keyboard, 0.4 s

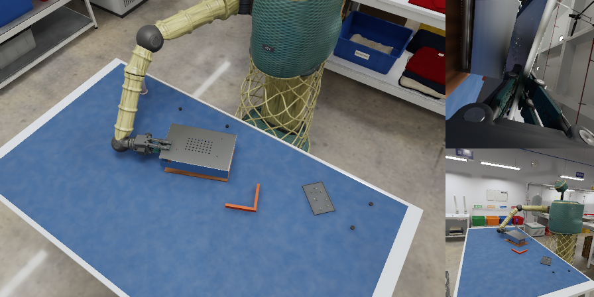R -252 1255 929, 97 -14 -20, -14 -99 2, 6. Base. Camera 2132, -1 81 59, 100 1 0

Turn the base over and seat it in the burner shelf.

> f12 x6
